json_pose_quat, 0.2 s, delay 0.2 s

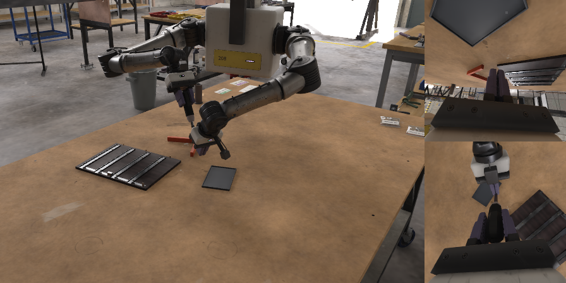R 482 -59 244, 42 49 -77, 77 -64 1, 27. L 554 26 108, -31 -36 -88, 76 -65 0, 2. Base. Camera 1660 472 705, -85 -31 -43, -35 94 2
{"right": {"position": [0.482, -0.059, 0.244], "rotation": [0.142, -0.851, -0.399, -0.311], "gripper": 0.027}, "left": {"position": [0.554, 0.026, 0.108], "rotation": [0.102, 0.879, 0.407, -0.226], "gripper": 0.002}, "base": [0.000, 0.000, 0.000]}

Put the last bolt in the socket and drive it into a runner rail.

{"right": {"position": [0.483, -0.058, 0.243], "gripper": 0.000}, "left": {"position": [0.556, 0.027, 0.105], "rotation": [0.104, 0.878, 0.406, -0.229], "gripper": 0.000}}
